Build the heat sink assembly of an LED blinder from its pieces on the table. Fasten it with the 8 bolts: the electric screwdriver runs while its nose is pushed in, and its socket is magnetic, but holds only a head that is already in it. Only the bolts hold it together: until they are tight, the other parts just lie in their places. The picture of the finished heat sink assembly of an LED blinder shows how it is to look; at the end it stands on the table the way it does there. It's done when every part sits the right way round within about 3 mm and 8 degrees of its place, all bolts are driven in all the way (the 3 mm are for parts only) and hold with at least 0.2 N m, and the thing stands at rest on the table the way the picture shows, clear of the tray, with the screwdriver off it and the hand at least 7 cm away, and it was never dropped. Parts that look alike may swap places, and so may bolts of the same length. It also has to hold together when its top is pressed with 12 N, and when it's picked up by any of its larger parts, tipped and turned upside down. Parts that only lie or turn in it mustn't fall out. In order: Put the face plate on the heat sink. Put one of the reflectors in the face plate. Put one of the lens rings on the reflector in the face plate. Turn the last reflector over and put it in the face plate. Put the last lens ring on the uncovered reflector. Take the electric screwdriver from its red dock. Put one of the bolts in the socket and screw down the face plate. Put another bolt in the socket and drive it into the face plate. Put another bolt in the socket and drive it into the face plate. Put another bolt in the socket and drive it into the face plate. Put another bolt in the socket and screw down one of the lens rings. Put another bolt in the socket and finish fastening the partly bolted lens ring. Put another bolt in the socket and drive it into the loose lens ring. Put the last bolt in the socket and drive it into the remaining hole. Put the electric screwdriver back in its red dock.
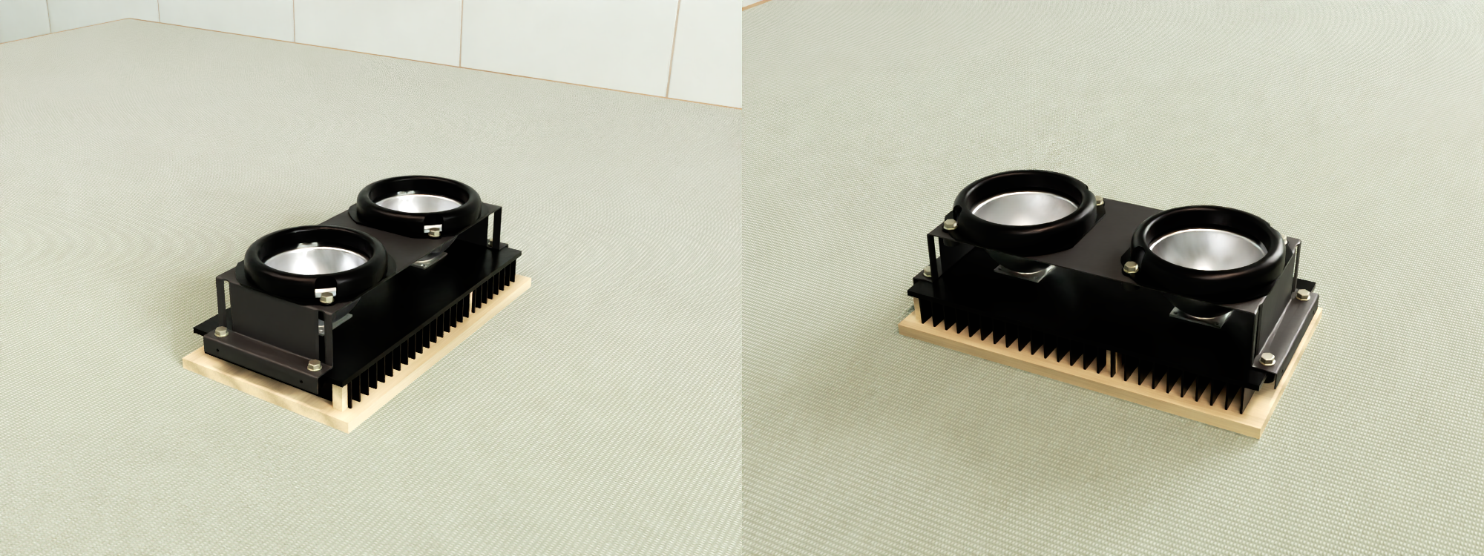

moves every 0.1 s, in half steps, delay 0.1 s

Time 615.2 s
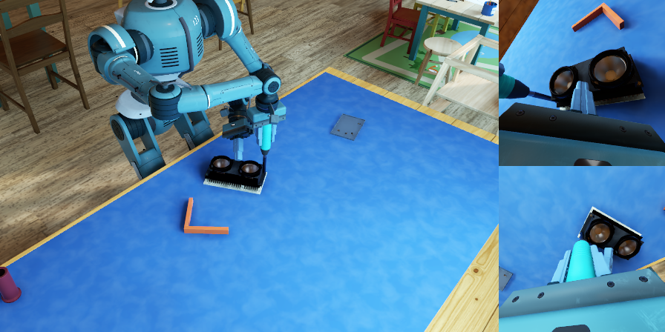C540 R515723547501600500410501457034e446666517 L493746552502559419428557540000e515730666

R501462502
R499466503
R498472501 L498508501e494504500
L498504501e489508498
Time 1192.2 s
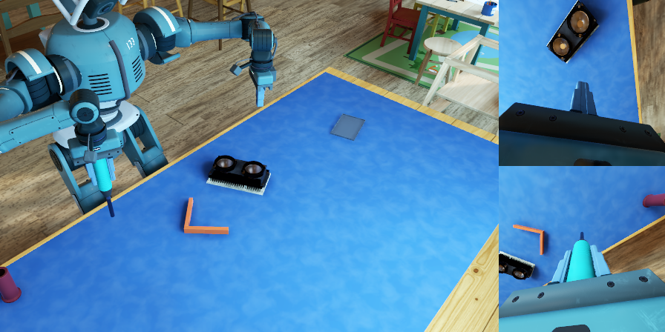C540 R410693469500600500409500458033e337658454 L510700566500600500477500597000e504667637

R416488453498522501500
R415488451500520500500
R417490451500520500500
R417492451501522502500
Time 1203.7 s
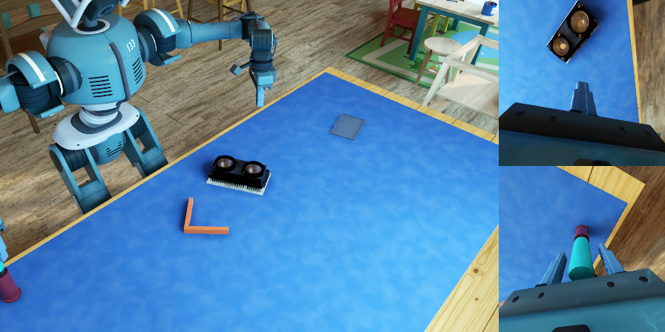C540 R346720431500600498401500513060e290662482 L510700566500600500477500597000e504667637

R502428499
R502432499
R501442502
R501460502
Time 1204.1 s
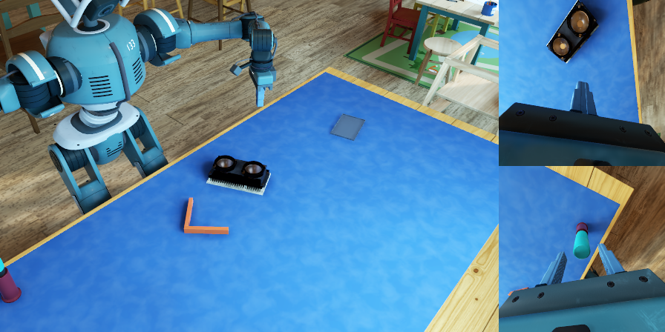C540 R346705431500600498401500513060e291662482 L510700566500600500477500597000e504667637

R500476500
hold
R500498500
hold
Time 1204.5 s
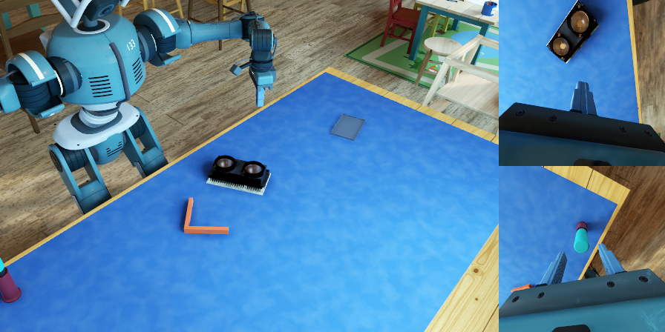C540 R346701431500600498401500513060e291662481 L510700566500600500477500597000e504667637

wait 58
L500500500500500500540
L500500500500500500540
L500500500500500500540
L500500500500500500540
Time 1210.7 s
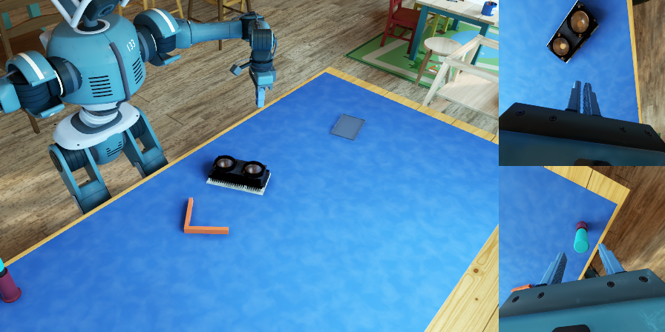C540 R346701431500600498401500513060e291662481 L510700566500600500477500597011e504667637

L500500500500500500540
L500500500500500500535
hold
hold
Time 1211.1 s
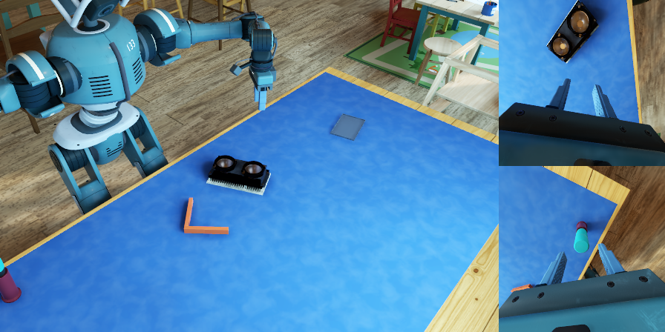C540 R346701431500600498401500513060e291662481 L510700566500600500477500597047e504667637

hold
hold
hold
hold
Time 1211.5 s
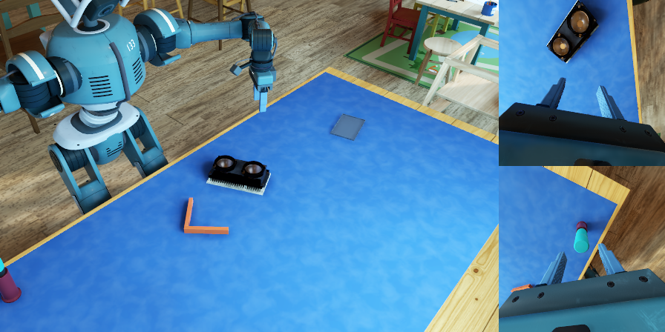C540 R346701431500600498401500513060e291662481 L510700566500600500477500597060e504667637

hold
hold
hold
hold
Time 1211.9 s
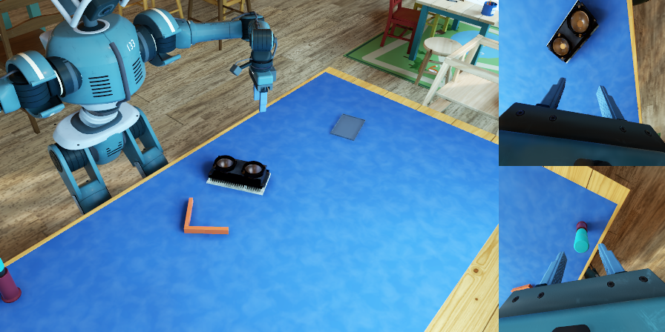C540 R346701431500600498401500513060e291662481 L510700566500600500477500597060e504667637

hold
hold
hold
hold
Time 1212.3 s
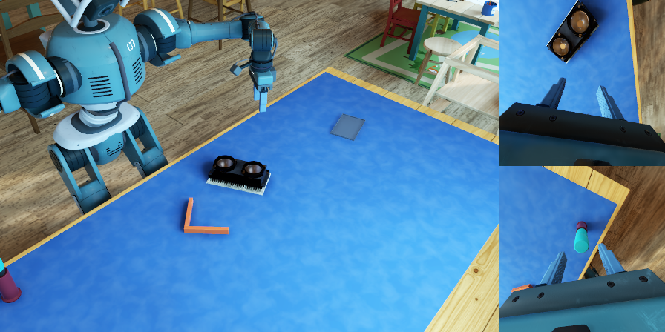C540 R346701431500600498401500513060e291662481 L510700566500600500477500597060e504667637

done
